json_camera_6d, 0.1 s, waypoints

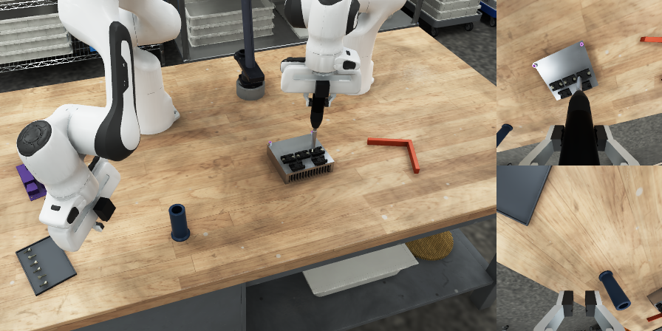R -327 124 1027, 18 62 76, 32 -77 55, 13. L 184 -167 1207, 0 76 65, 100 2 -3, 34. Camera 917, 0 -74 -68
{"right": {"position": [-0.327, 0.124, 1.027], "rotation": [-0.930, -0.144, 0.339, 0.321, -0.770, 0.552], "gripper": 0.013}, "left": {"position": [0.184, -0.167, 1.207], "rotation": [0.038, -0.649, 0.760, 0.999, 0.023, -0.030], "gripper": 0.034}}

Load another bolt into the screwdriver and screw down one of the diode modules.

{"right": {"position": [-0.397, 0.166, 1.025], "rotation": [-0.979, 0.190, -0.080, -0.192, -0.701, 0.687], "gripper": 0.010}, "left": {"position": [0.184, -0.168, 1.206], "rotation": [0.036, -0.654, 0.755, 0.999, 0.024, -0.027], "gripper": 0.000}}
